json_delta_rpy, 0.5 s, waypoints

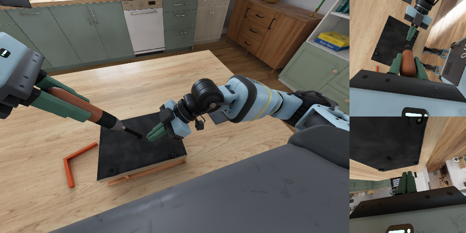R 388 -16 186, 1 78 -62, -100 1 -1, 2. L 388 96 366, 0 -45 -89, -99 -15 7, 32. Base. Head -18 53. Camera 183 -23 547, 57 -19 -80, -32 -95 0

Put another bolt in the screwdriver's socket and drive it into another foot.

{"right": {"position": {"x": -0.2, "y": -0.3, "z": -0.3}, "grip": 0.00}, "left": {"position": {"x": 0.6, "y": -13.9, "z": -9.1}, "rotation": {"roll": -0.1, "pitch": 0.0, "yaw": 0.0}, "grip": 0.00}, "base": {"forward": 0.0, "left": 0.1, "turn_left": 0.0}, "head": {"pan": 0.2, "tilt": 0.0}}
